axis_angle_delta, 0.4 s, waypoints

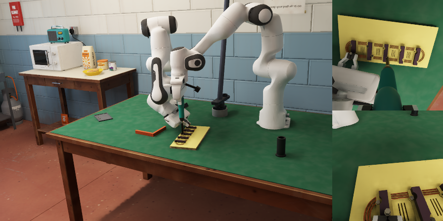R 326 -53 40, -9 86 -51, 99 10 0, 2. L 435 -24 213, 0 0 -100, 94 33 0, 34. Camera 1935 900 729, -79 -54 -30, -54 84 -7

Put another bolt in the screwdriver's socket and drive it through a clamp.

right position: 0.0 0.0 0.4; rotation: -0.76 0.52 0.38 0.2; gripper: 0.0
left position: -0.3 -0.9 3.6; rotation: 0.00 -0.01 1.00 6.0; gripper: 0.1
